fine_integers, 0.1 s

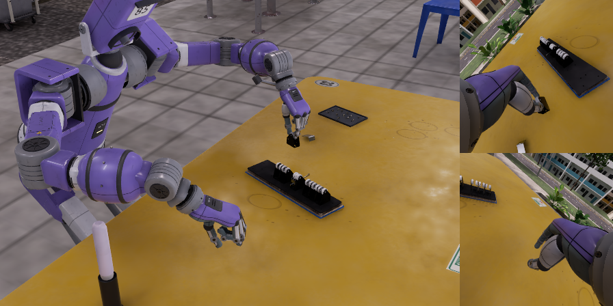R 668 -254 101, 6 13 -99, 87 49 11, 17, tips 15 24 125, 15 70 125, 6 43 74, -10 40 66. L 530 323 85, -6 4 -100, -92 39 7, 5, tips 14 -33 124, 15 -61 125, 7 -45 63, -10 -44 55. Base. Camera 1268 -1135 905, -49 73 -48, 84 54 -3
66829,-25432,10090,-15678,-26964,-2161,1705,1521,2448,12468,1500,6970,12517,641,4336,7396,-987,4021,6568,53011,32299,8466,17182,-25932,-1012,544,1447,-3267,12434,1542,-6115,12536,658,-4506,6291,-988,-4365,5535,0,0,0

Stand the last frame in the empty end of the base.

66813,-25454,10076,-15670,-26969,-2157,1662,1541,2468,12466,1489,6940,12510,641,4348,7393,-989,4021,6578,51833,29440,9465,13850,-28041,-1028,0,1597,-4155,12174,1675,-5213,12259,653,-4494,6291,-987,-4304,5560,4,-2,0
